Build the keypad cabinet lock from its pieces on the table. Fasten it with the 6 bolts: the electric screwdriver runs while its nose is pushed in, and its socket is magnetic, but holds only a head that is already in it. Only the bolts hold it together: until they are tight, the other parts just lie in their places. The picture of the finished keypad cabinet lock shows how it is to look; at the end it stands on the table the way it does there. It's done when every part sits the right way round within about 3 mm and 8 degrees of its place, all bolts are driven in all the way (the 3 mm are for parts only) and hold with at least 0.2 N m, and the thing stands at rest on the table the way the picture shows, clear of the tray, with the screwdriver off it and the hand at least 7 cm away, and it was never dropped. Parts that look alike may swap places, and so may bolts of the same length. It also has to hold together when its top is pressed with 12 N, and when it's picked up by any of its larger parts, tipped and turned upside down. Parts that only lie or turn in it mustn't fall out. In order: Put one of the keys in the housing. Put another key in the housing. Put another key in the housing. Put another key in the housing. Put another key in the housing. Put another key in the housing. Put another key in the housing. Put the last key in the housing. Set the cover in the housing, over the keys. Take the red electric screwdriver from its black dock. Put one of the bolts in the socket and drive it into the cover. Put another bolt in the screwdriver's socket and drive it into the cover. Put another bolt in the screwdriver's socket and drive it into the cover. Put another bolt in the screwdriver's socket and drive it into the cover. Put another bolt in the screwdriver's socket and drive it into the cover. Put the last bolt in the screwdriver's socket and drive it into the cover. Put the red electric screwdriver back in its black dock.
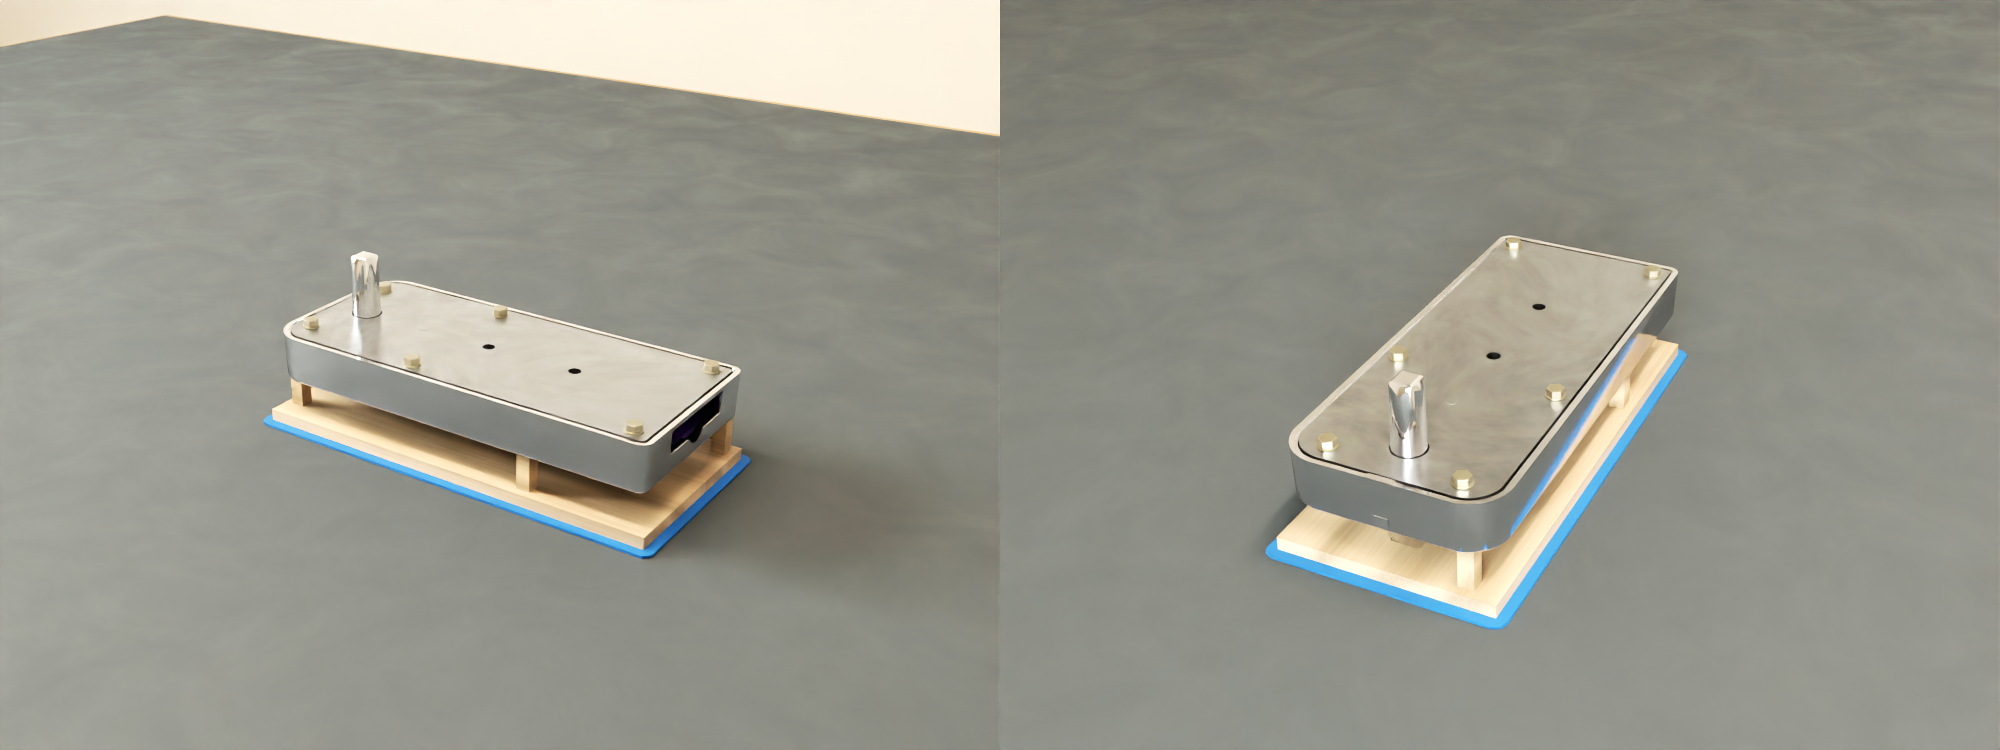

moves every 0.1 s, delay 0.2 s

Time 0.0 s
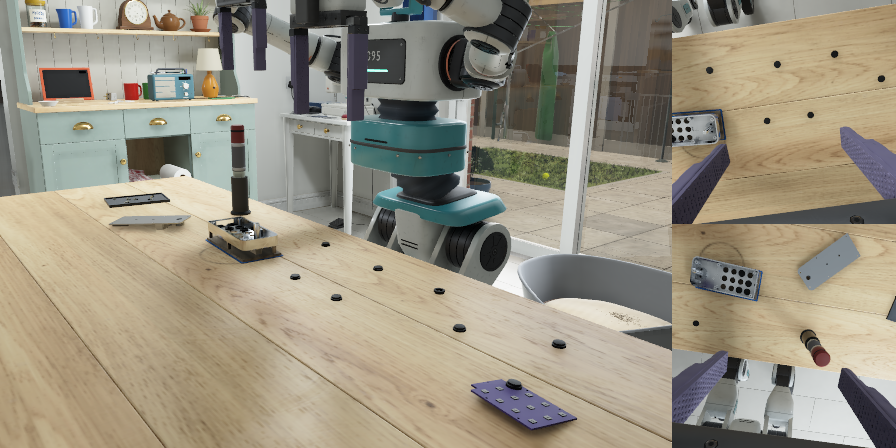C515 R451508587501600500440500580128e437473652 L497523487500600501560501420128e563488503

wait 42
B498500500
B488500500
B473500500
B458500500
B449500500
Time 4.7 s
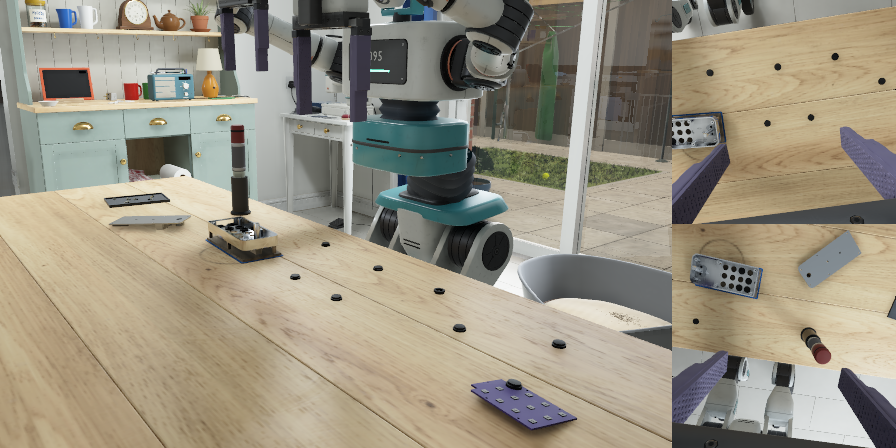C515 R455508590501600500440500580128e441473656 L501523490500600501560501420128e567488506

B445500500
B446500500
B452500500
B464500500
